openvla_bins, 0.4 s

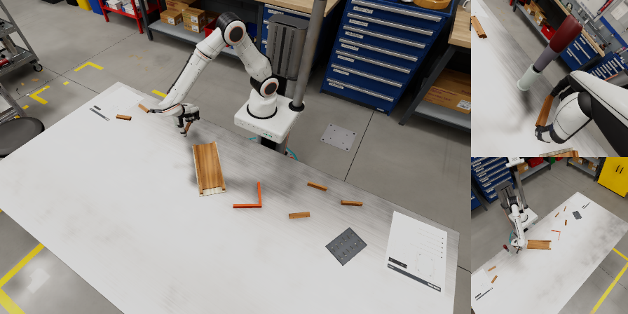R -264 -168 1449, 7 63 77, 23 -76 61, 58, tips 22 13 176, 21 120 178, 9 64 89, -14 61 79, -31 60 72. Base. Camera 1847, 0 -63 -78

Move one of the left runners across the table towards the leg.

119 142 138 127 144 138 80 128 128 128 128 128 128 128 128 128 128 128 128 128 128 128 128 128 128
